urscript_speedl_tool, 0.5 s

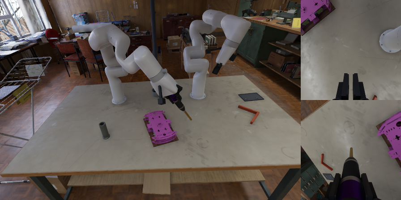R 88 432 650, 51 86 7, -81 45 38, 31. L 367 403 883, -34 94 5, 37 9 93, 6. Camera 724, -4 55 83, 100 8 0

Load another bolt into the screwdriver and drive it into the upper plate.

speedl(in_tool([0.000, 0.000, 0.000, 0.00, 0.00, 0.00]), a=5) # right
rq_move(255) # right
speedl(in_tool([-0.156, 0.154, -0.060, -0.03, -0.30, 0.18]), a=5) # left
rq_move(232) # left
